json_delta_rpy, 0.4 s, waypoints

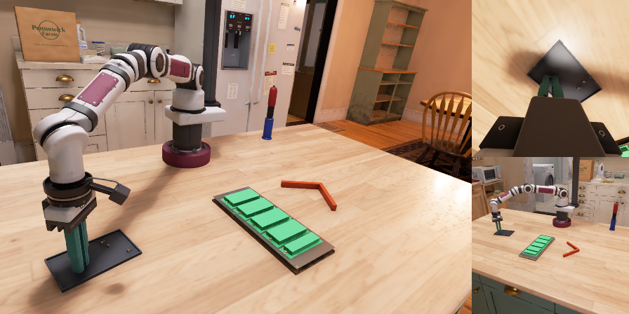R 385 -408 21, 0 0 -100, -77 64 0, 6. Camera 863 -447 431, -73 56 -39, 58 81 9

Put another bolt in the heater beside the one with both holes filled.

{"arm": {"position": {"x": -4.6, "y": 15.2, "z": 1.9}, "rotation": {"roll": 0.3, "pitch": 0.3, "yaw": -16.2}, "grip": 0.00}}
